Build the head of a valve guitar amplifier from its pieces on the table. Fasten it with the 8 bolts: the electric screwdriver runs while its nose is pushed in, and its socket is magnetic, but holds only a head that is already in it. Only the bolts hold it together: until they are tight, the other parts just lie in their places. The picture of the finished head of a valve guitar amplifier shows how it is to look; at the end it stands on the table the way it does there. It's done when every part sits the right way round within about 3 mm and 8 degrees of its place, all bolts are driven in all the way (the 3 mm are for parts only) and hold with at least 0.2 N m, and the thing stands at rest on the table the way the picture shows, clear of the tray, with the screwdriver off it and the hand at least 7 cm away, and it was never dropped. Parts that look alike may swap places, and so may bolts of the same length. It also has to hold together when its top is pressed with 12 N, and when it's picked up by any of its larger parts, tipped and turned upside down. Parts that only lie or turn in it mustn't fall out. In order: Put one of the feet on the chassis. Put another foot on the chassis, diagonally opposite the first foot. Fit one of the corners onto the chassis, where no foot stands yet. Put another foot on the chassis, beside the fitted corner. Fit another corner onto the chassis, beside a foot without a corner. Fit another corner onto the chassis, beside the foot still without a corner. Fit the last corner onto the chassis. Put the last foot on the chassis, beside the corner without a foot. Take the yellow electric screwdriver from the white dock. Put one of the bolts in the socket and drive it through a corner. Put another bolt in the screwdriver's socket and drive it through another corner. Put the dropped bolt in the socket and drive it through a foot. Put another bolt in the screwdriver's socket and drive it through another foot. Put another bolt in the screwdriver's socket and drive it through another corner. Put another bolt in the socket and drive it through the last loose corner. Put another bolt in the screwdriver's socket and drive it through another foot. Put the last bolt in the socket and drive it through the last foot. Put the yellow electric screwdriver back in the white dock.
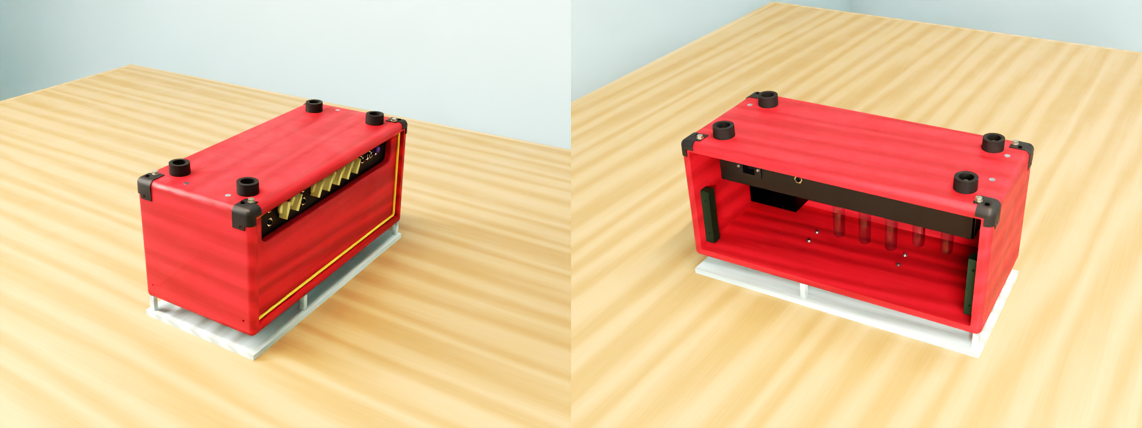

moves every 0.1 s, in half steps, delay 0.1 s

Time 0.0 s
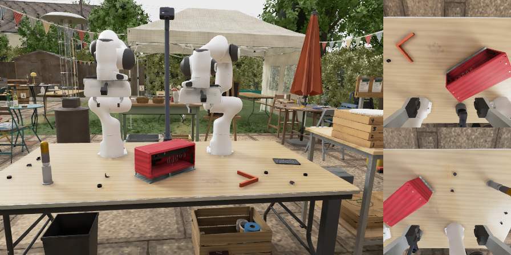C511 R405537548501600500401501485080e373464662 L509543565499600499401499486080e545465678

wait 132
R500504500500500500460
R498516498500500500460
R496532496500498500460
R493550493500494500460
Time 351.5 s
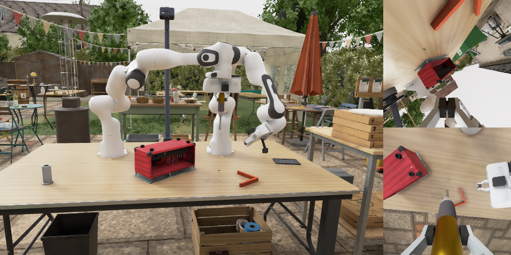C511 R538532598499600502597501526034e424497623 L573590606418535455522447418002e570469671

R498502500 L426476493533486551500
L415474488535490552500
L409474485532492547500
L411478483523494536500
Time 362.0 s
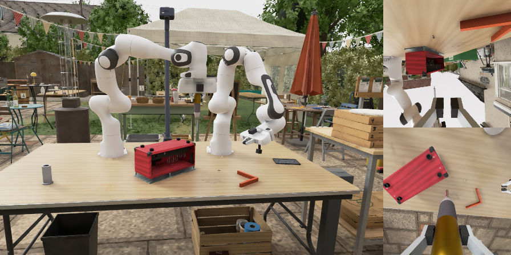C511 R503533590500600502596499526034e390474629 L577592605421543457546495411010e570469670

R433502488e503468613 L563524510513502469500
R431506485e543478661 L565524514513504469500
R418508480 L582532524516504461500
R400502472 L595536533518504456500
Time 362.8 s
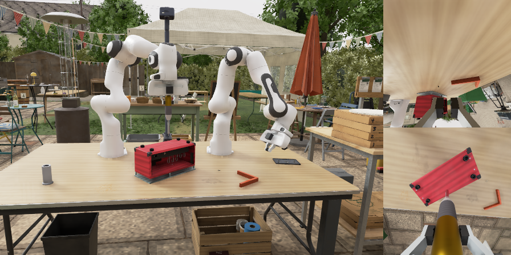C511 R467536582501600502596499526034e393468676 L612605618455586476537494407010e572469670

R400504478e495506536 L580530566520506456500
R401506483 L574534567520504460500
R407514483 L566540563515504467500
R417524482 L555544553510504477500e547520488
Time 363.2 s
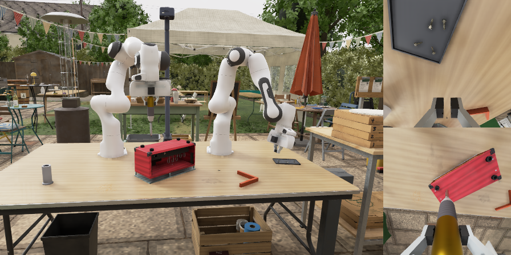C511 R445537578500600502596499526034e392470684 L630611632483598491532497405010e575470670

R443532489 L539544538507502485500
R468534495 L524538522
R488526499e506502501 L509530511
R498516500 L504520504
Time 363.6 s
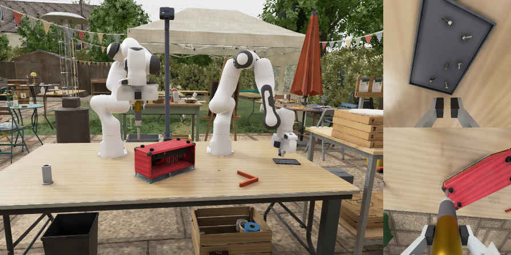C511 R432544575500600502597499526034e391470685 L639620640494600497530499405010e584474668

R500508500 L500510500500500498500
R500504500
hold
L500502500
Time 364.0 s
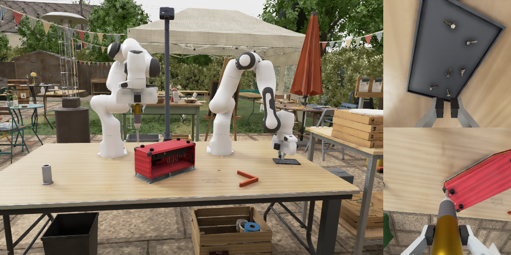C511 R432546575499600502597500526034e392470685 L639622641495600497530499405010e587476666

hold
L500500500
hold
hold
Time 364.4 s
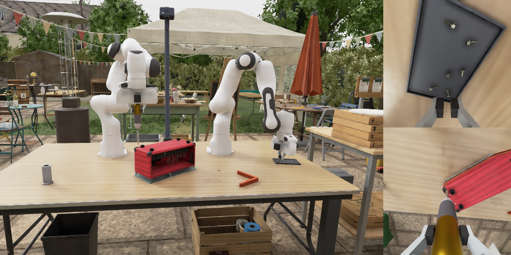C511 R432546575499600502597500526034e392470685 L639622641495600497530499405010e587476666

hold
hold
hold
hold
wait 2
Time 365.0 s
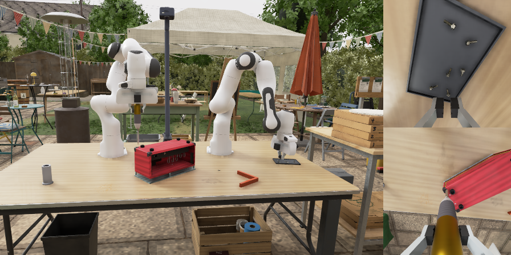C511 R432546575499600502597500526034e392470685 L639622641495600497530499405010e587476666

hold
hold
hold
hold
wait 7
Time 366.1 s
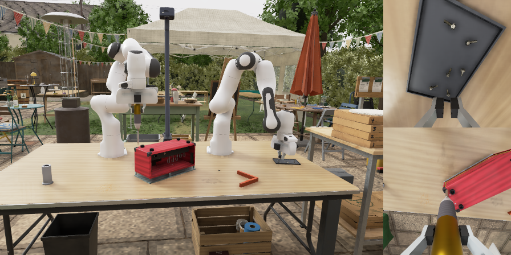C511 R432546575499600502597500526034e392470685 L639622641495600497530499405010e587476666

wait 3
R500498498
R498502496
R499508494
R499508494
R498506498
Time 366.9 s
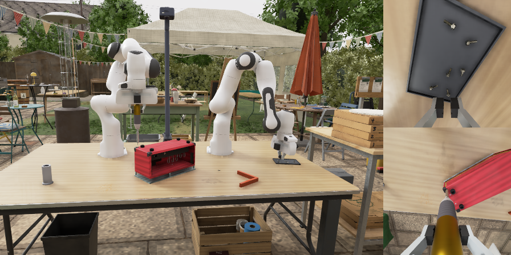C511 R431547574499600502597500526034e391470684 L639622641495600497530499405010e587476666

R500506500
R500510500
hold
hold
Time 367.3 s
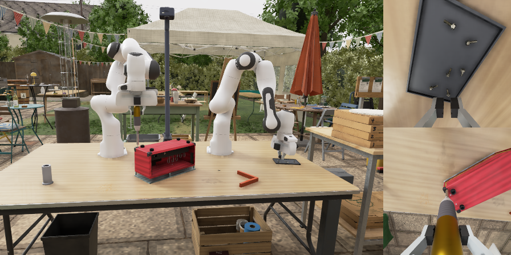C511 R431549574499600502597500526034e391469683 L639622641495600497530499405010e587476666

hold
hold
hold
hold
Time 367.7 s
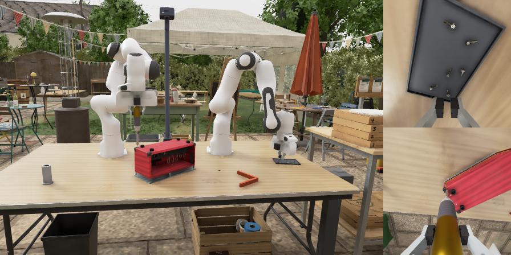C511 R431549574499600502597500526034e391469683 L639622641495600497530499405010e587476666

hold
hold
hold
hold
